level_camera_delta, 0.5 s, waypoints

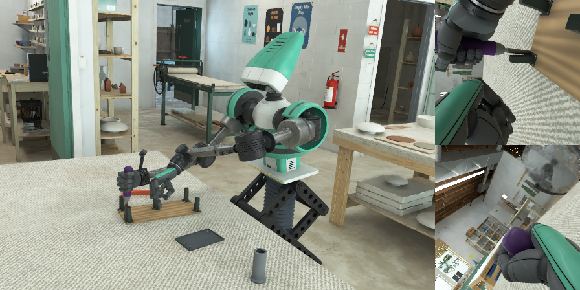R -275 502 1370, 49 -16 -85, -87 -15 -47, 0, tips 35 63 103, 20 35 71, 5 36 68, -10 33 63, -22 32 60. L -179 593 1379, 15 76 -63, 97 1 24, 0, tips 21 -44 81, 17 -48 124, 6 -43 74, -10 -40 66, -22 -39 60. Base. Camera 686, 1 25 97, 100 -5 0

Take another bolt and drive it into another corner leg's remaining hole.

R497506501501501497500t499502499i502510484m502509489r499511492l500510488 L499501500500500500500t500500500i500499500m500500500r500500500 B500500500
